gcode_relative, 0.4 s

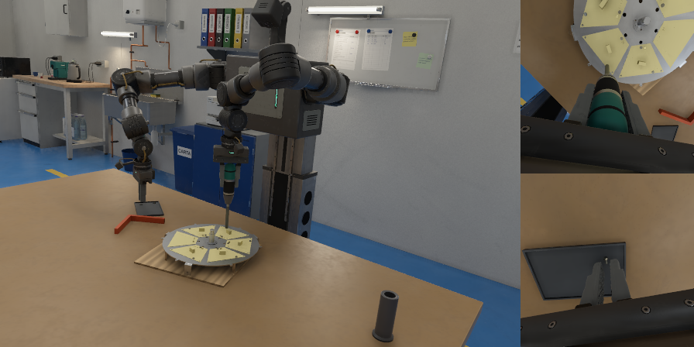R 395 -340 793, 0 0 -100, -38 -92 0, 11. L 380 94 956, 1 0 -100, 70 -71 0, 36. Base. Camera 1362 953 1353, -77 -58 -26, -61 79 7

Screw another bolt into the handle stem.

T1 G91 G1 X-3.7 Y1.3 Z2.2 A0.0 B0.1 C5.5 S9.7
T2 G91 G1 X0.0 Y-0.1 Z-0.5 A0.0 B0.0 C0.0 S0.0
